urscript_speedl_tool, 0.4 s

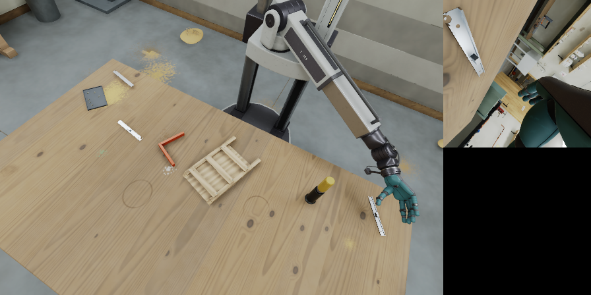R 696 820 272, -54 10 -84, 84 17 -52, 93, tips 15 -10 122, 21 104 119, 4 105 123, -12 106 119, -28 101 99. Base. Camera 943, 6 84 54, 100 -7 0

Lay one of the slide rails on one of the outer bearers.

speedl(in_tool([-0.001, -0.002, 0.000, 0.00, 0.00, 0.00]), a=5)
rq_move(0)
set_thumb([0.000, 0.000, 0.000])
set_index([0.000, 0.000, 0.000])
set_middle([0.000, 0.000, 0.000])
set_ring([0.000, 0.000, 0.000])
set_little([0.000, 0.000, 0.000])
set_base([0.000, 0.039, -0.005])
